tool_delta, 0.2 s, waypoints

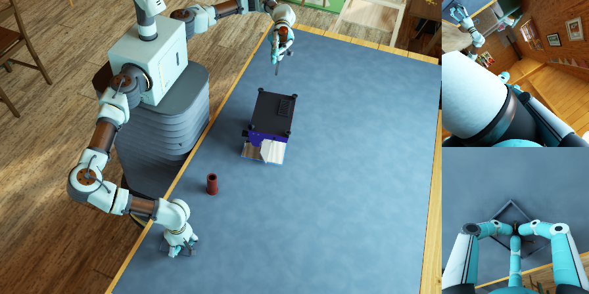R -132 1267 540, 0 100 0, -100 0 -9, 13, tips 0 -14 133, 13 7 133, -12 7 133. L 210 834 1058, -18 2 -98, 98 -1 -18, 26, tips 0 -20 140, 14 -13 156, -20 -11 157. Base. Camera 2034, 1 79 61, 100 -1 0

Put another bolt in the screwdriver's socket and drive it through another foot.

R499501500500500500498t500500500i499499500m500500500 L499500500501501501501t507485488i499509498m505512497 B500501500
